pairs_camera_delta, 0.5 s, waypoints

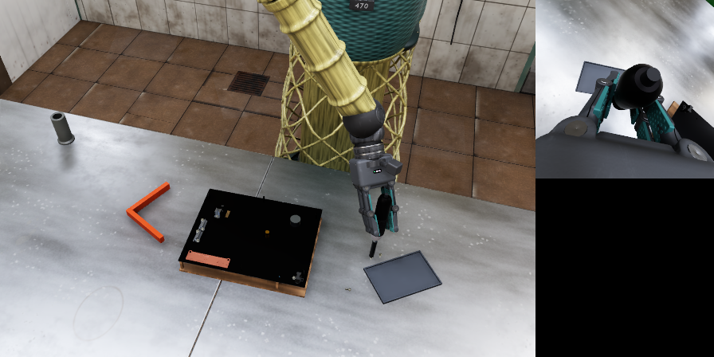R 241 97 1093, 18 97 13, -97 20 -16, 29. Base. Camera 1762, 0 -69 -73

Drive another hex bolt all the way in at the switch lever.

position x=-1 y=+0 z=-1 rotation rx=+0.1 ry=-0.6 rz=-0.7 grip=-29 | base forward=+0 left=+0 turn_left=+0.0
